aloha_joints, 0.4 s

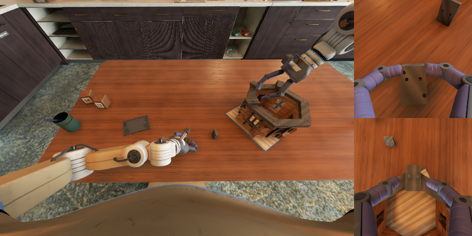R joints 114 40 -128 55 -72 56 107, 472 -363 229, -1 49 -87, 100 1 0, 42, tips 0 -30 146, 0 29 147. L joints 34 14 -81 108 -7 -65 144, 341 -62 38, 52 -48 -71, -69 -73 -1, 28, tips 0 23 130, 0 -22 130. Torso joints 482. Base. Head 0 55. Camera 95 -2 580, 57 0 -82, 0 -100 0
[0.601, 0.237, -1.419, 1.886, -0.118, -1.140, 2.521, 0.22, 0.000, 0.023, 0.130, 0.000, -0.022, 0.130, 1.997, 0.690, -2.237, 0.958, -1.256, 0.976, 1.872, 0.33, 0.000, -0.030, 0.146, 0.000, 0.029, 0.147, 0.482, 0.000, 0.000, 0.000, 0.000, 0.961]

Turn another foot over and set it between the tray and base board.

[0.582, 0.233, -1.371, 1.907, -0.168, -1.163, 2.522, 0.11, 0.000, 0.015, 0.127, 0.000, -0.010, 0.125, 1.997, 0.690, -2.237, 0.957, -1.256, 0.975, 1.872, 0.33, 0.000, -0.030, 0.146, 0.000, 0.029, 0.147, 0.482, 0.000, 0.000, 0.000, 0.001, 0.961]
